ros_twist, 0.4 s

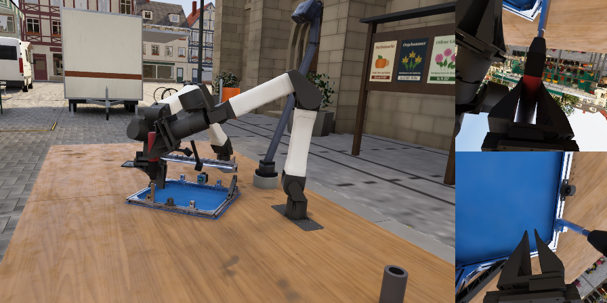R 422 40 46, 12 31 -94, 45 83 33, 13. L 464 106 168, 82 -40 -41, 44 90 0, 31. Camera 655 1112 408, -39 -90 -21, -92 39 5

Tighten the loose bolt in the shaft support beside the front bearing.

right_twist: {linear: {x: 0.000, y: 0.000, z: 0.000}, angular: {x: 0.00, y: 0.00, z: 0.00}}
right_gripper: {position: 0.013}
left_twist: {linear: {x: 0.000, y: 0.000, z: 0.002}, angular: {x: 0.00, y: 0.00, z: 0.00}}
left_gripper: {position: 0.021}
